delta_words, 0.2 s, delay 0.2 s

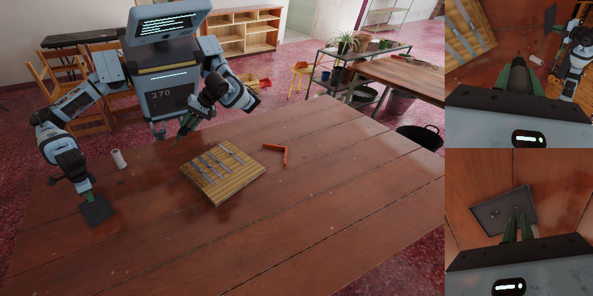R -568 719 525, -7 100 -5, -64 0 77, 10. L -155 499 716, -61 79 -10, -78 -61 -13, 34. Base. Camera 766, -2 66 75, 100 3 0

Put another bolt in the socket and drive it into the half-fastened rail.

R right 1 up 2 tipaway 3 tipright 4 open 1 L up 1 tipaway 0 close 34 B500500500
